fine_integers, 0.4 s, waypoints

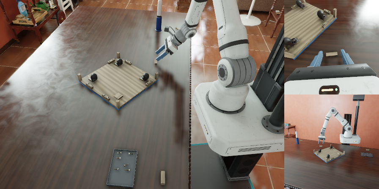R 280 -452 53, 69 -8 -72, -10 -99 1, 60. Base. Camera 486 645 776, -7 -73 -68, -99 10 0
27978,-45157,5271,28676,-1452,11567,5987,0,0,0

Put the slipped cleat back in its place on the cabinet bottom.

27905,-45075,4284,28638,-1408,11673,5987,-1,-1,11
